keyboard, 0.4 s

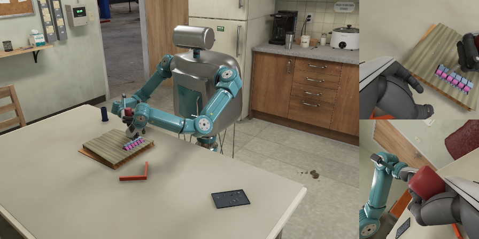R -224 677 1448, 94 2 -34, -34 7 -94, 0, tips 35 65 101, 20 39 66, 5 39 66. L -220 721 1356, 28 68 68, 85 -50 15, 14, tips 15 -26 124, 15 -68 125, 7 -44 74. Base. Camera 899, -1 43 90, 100 3 0

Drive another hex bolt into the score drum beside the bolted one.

R> d1 f33 thumb 1 -1 1 L> x1
